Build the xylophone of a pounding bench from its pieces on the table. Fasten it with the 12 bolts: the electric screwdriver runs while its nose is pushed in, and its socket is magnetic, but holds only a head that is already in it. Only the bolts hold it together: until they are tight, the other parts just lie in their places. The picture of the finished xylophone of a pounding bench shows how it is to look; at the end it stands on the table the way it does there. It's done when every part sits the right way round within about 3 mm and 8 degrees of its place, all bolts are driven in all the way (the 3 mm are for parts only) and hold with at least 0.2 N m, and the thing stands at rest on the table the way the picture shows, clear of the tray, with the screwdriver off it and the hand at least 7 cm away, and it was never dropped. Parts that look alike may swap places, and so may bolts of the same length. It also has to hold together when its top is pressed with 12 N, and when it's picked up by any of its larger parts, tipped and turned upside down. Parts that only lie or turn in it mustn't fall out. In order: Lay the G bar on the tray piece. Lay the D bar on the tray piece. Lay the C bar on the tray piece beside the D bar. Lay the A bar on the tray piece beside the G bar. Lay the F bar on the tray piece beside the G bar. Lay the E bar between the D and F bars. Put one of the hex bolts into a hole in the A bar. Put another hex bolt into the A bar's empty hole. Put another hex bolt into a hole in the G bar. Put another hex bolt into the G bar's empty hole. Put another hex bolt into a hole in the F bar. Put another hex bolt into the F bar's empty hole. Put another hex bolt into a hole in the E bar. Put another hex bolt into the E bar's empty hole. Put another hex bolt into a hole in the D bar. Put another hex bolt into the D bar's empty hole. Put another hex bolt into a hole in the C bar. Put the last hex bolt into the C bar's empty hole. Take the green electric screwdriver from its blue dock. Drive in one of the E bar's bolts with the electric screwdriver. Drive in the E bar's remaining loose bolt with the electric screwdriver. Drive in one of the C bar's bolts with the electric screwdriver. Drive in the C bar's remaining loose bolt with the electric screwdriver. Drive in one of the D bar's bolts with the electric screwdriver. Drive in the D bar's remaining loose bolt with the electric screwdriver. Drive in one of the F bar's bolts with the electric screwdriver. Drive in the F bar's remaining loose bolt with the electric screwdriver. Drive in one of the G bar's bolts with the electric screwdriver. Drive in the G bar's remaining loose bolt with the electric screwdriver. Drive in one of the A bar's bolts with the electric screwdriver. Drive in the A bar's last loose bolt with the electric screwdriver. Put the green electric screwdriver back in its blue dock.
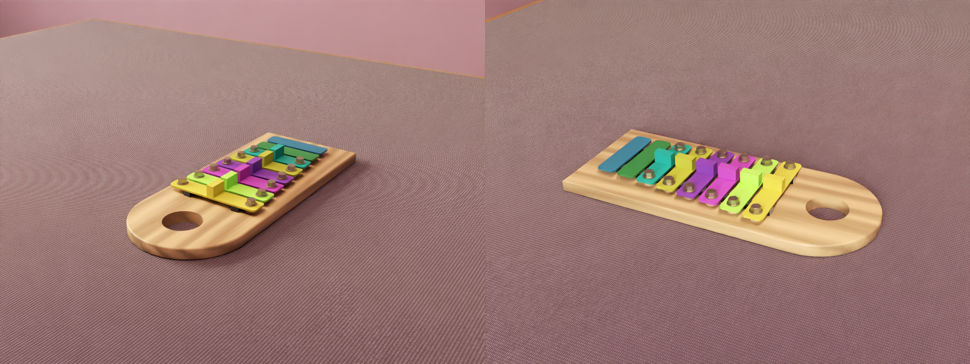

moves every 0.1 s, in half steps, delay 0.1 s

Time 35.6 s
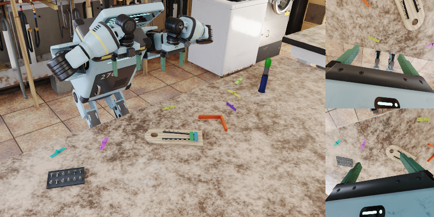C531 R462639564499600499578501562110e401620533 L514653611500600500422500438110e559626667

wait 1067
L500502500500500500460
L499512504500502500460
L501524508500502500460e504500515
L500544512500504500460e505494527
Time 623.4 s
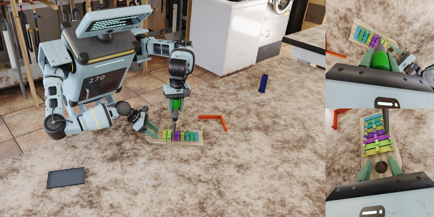C531 R497718555577564496495500400048e384692530 L517678546499600500403499477038e529634622

R500510500 L500506500
L500504500500488500500
L500502500500472500500
L500498500500462500500
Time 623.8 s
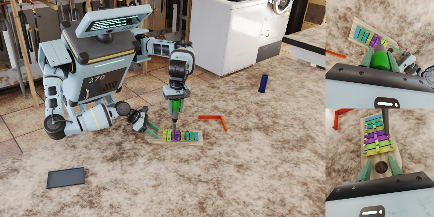C531 R498718555577563496495500400048e384693530 L517679546499600499404499471038e529634622

L500498500500460500500
L500498500500462500500
L500498500500462500500
L500498500500462500500
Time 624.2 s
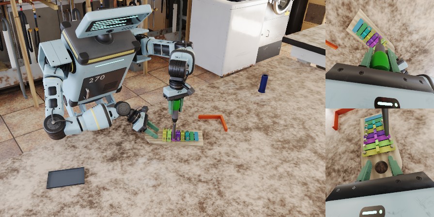C531 R498718555577563496495500400048e384693530 L517679546500600499417499445038e529635622

L500498500500462500500
L500498500500462500500
L500498500500460500500
L500498500500460500500
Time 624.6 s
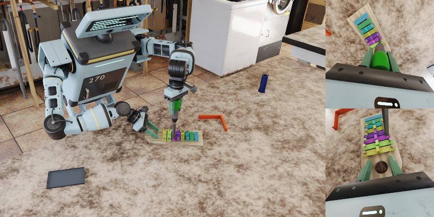C531 R498718555577563496495500400048e384693530 L517679546500600499436499423038e529635622

L500500500500462500500
L500498500500476500500
L500498500
hold
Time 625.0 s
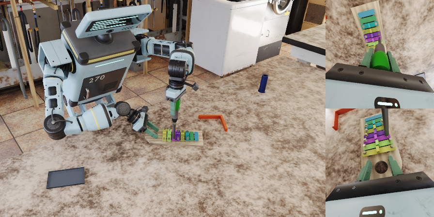C531 R498718555577563496495500400048e384693530 L517679546500600499455499411038e529635622

hold
Re499594577 Le488610476
hold
hold
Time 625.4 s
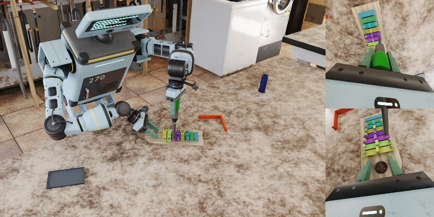C531 R498718556577563497496500400048e383703539 L516679546500600499453499412038e528646619

hold
L500500498502500500500
L500506498
L500510498502500500500
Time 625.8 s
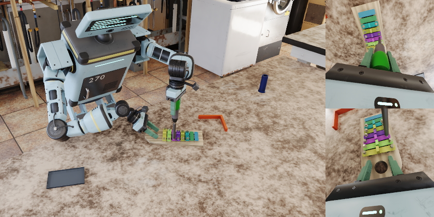C531 R497718555577563496495500400047e383704540 L517679546500600500455499411038e527649619

L500516498
L500516498
L500514498
hold
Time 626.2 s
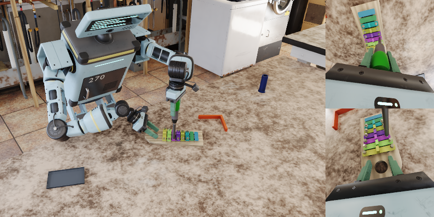C531 R497718555577563496495500400047e383704540 L517680546499600500455500411038e527649618

L502512500
hold
L502512500
hold
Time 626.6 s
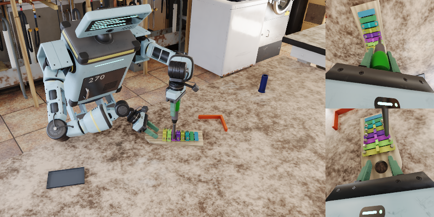C531 R497718555577563496495500400047e383704540 L517681546499600500455500411038e527649618

L500512500
L500514500
hold
hold
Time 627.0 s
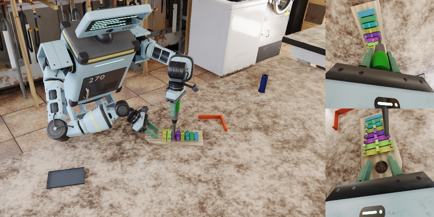C531 R497718555577563496495500400047e383704540 L517681546500600500455500411038e527650618

hold
L502512498
hold
L500512500
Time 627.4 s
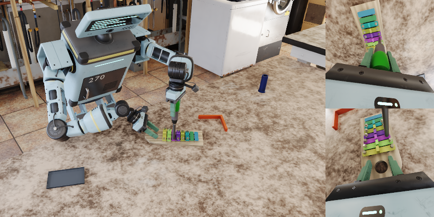C531 R497718555577563496495500400047e383704540 L517681546499600500455500411038e527650618

L500512500
L502514500
hold
hold
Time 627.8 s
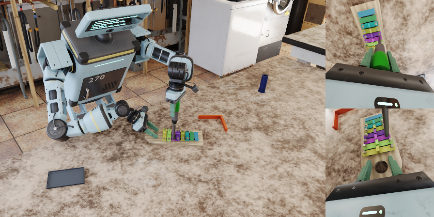C531 R497718555577563496495500400047e383704540 L517682546499600500455500411038e527650619

hold
L500512500
L500514500
hold
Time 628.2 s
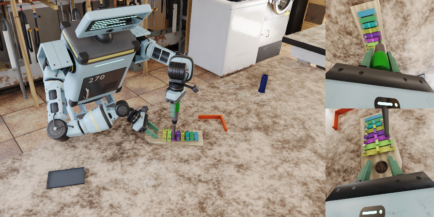C531 R497718555577563496495500400047e383704540 L517682546500600500455500411038e527650619

hold
L502512500
hold
hold
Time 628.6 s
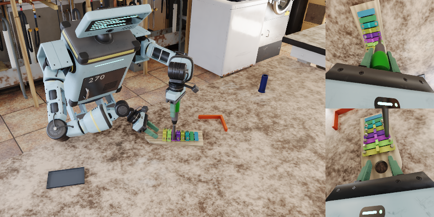C531 R497718555577563496495500400047e383704540 L517682546500600500455499411038e527650619

Le475566481
hold
hold
hold
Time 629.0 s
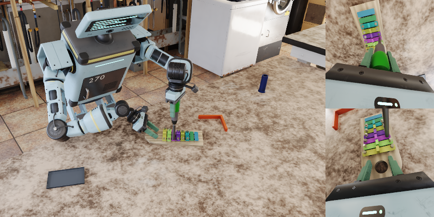C531 R497718555577563496495500400048e383705539 L517682546500600500455500411038e524658616

L502508500
L500504500
L500494500e502488500
L500486500
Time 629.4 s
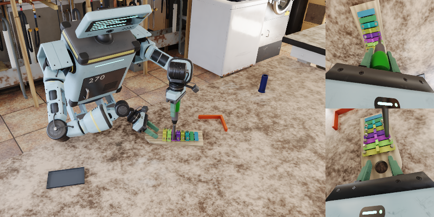C531 R497718555577563496495500400048e383705539 L517681546500600500455499411038e524657616

L501480504e505478505
L500476512
L504480525e523484520
L510492538e535492534
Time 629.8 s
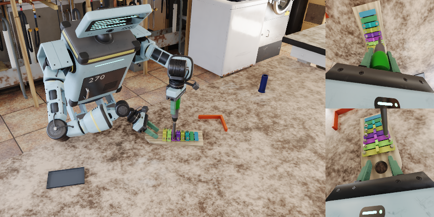C531 R497718555577563496495500400047e383705540 L517677547499600500455500411038e527653618

L514496549e539496543
L511496553e540496548
L510500550e537494547
L509498542e531488542
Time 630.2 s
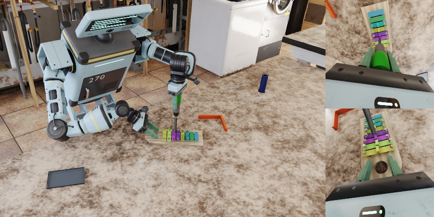C531 R498718555577563496495500400047e383705540 L519677558500600500455500411038e535653628

L505496527
hold
hold
hold
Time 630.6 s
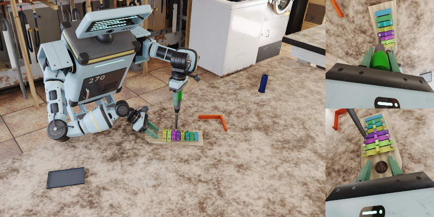C531 R497718555577563496495500400048e383705539 L520677563499600500455500411038e538651632

hold
L500500500
hold
hold
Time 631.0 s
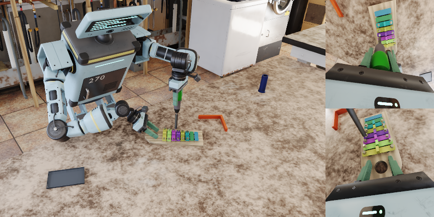C531 R497718555577563496495500400047e383705539 L520677563499600500455500411038e538652632

hold
hold
hold
hold
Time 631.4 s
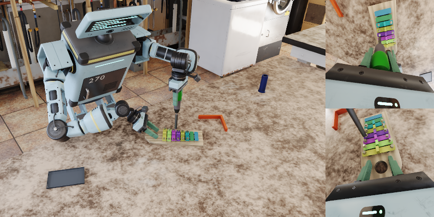C531 R497718555577563496495500400047e383705539 L520677563499600500455500411038e538652632

hold
hold
hold
hold
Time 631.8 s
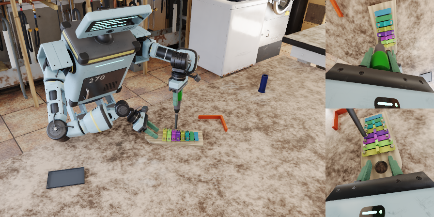C531 R497718555577563496495500400047e383705539 L520677563499600500455500411038e538652632

hold
hold
hold
hold
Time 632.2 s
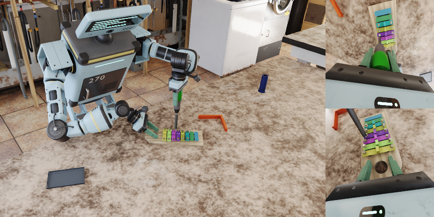C531 R497718555577563496495500400047e383705539 L520677563499600500455500411038e538652632

hold
hold
hold
hold
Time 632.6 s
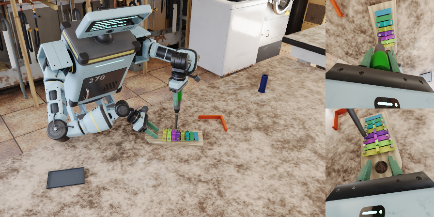C531 R497718555577563496495500400047e383705539 L520677563499600500455500411038e538652632

hold
hold
hold
hold
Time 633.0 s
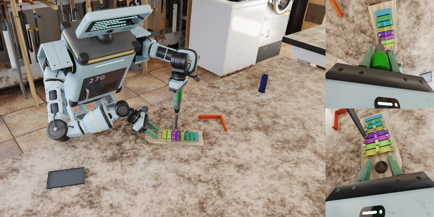C531 R497718555577563496495500400047e383705539 L520677563499600500455500411038e538652632

hold
hold
hold
hold
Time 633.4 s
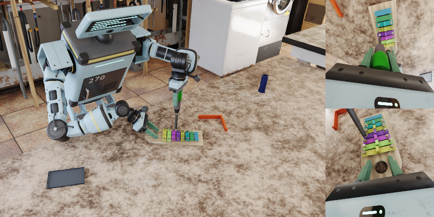C531 R497718555577563496495500400047e383705539 L520677563499600500455500411038e538652632

hold
hold
hold
hold
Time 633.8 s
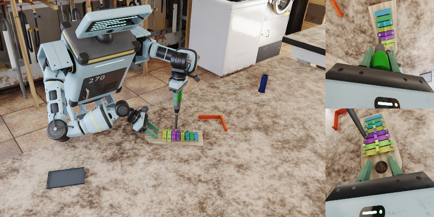C531 R497718555577563496495500400047e383705539 L520677563499600500455500411038e538652632

hold
hold
hold
hold
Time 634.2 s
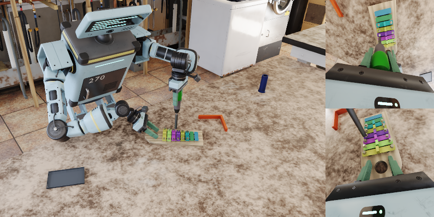C531 R497718555577563496495500400047e383705539 L520677563499600500455500411038e538652632

hold
hold
hold
hold
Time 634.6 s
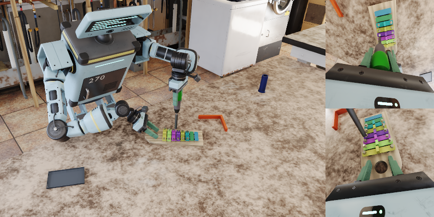C531 R497718555577563496495500400047e383705539 L520677563499600500455500411038e538652632

L496498499500504498500
L488500500501516494500
L480502501502524490500
L477502502502528488500
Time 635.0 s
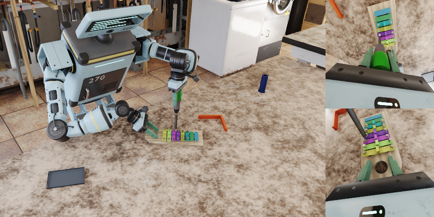C531 R498718555577563496495500400048e383705539 L518677563502600501448502415038e537651631

L477502502502528488500
L477502502502528490500
L482502501501522492500
L492504501
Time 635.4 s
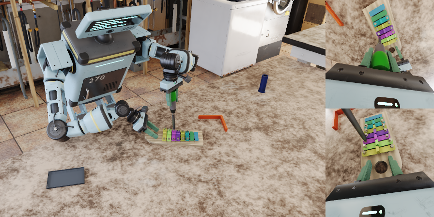C531 R497718555577563496495500400047e383705539 L513678563511599500432507427038e536651629

L498504500
L502506500
L502506500502506500500
L500506500504520501500
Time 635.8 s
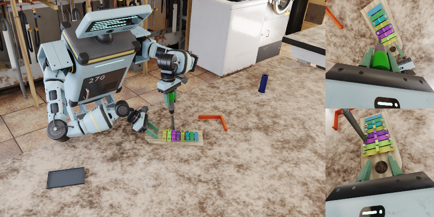C531 R497718555577563496495500400047e383705539 L513679563512599500430508429038e536651629

L500508498504530501500
L502508498504532501500
L502508498504526501500
L502506500502514500500
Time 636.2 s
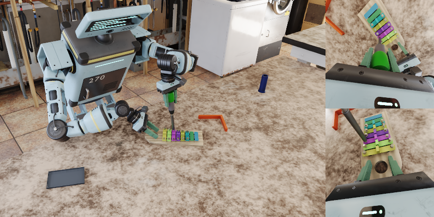C531 R497718555577563496495500400047e383705539 L513679563512599501417510445038e536651629

hold
hold
hold
Le496512497
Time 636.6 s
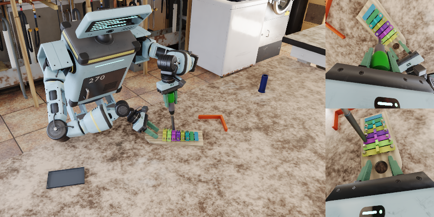C531 R497718555577563496495500400047e383705539 L513680563512599501415511448038e536652629

hold
hold
L500502498
L504502499501500504500
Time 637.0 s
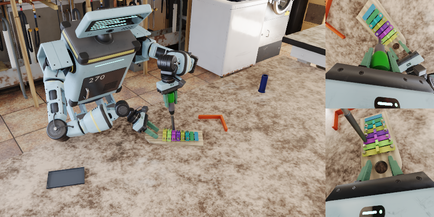C531 R497718555577563496495500400047e383704540 L513680563512599501415511448038e535653629

L514502498500500510500
L522502500499500516500
L524504500499500516500
L520508499500500512500
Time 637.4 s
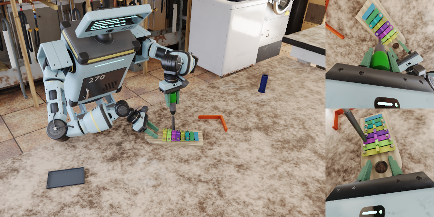C531 R497718555577563496495500400047e383704540 L516680563504600501415504448038e537654631

L512512500
L504514501500500502500
L500512500
hold
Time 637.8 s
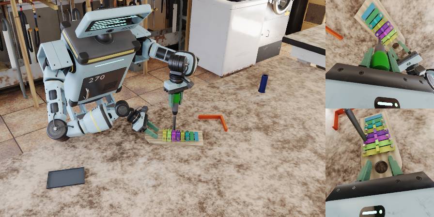C531 R497718555577563496495500400047e383704540 L518681563500600500415500448038e537655632

L500510498
L500512498
hold
hold
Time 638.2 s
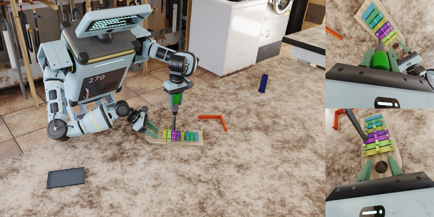C531 R497718555577563496495500400047e383704540 L518681563500600500415500448038e537655632

hold
L500512500
hold
hold
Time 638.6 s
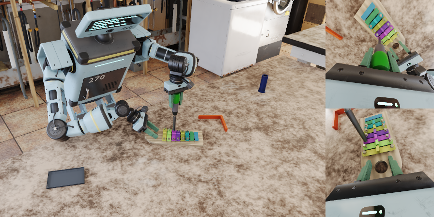C531 R497718555577563496495500400047e383704540 L518681563500600500415500448038e537655632

L500512498
hold
hold
hold
